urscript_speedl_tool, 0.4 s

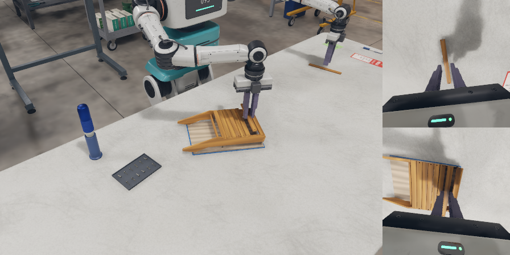R 219 713 951, 1 100 -1, 99 -1 14, 16. L 714 763 1479, 0 100 0, 60 0 80, 29. Base. Camera 809, 0 63 77, 100 0 0

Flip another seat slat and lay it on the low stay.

speedl(in_tool([0.001, -0.010, 0.035, 0.02, 0.00, -0.02]), a=5) # right
rq_move(229) # right
speedl(in_tool([0.000, 0.000, 0.000, 0.00, 0.00, 0.00]), a=5) # left
rq_move(198) # left
set_base([0.000, 0.000, 0.000])
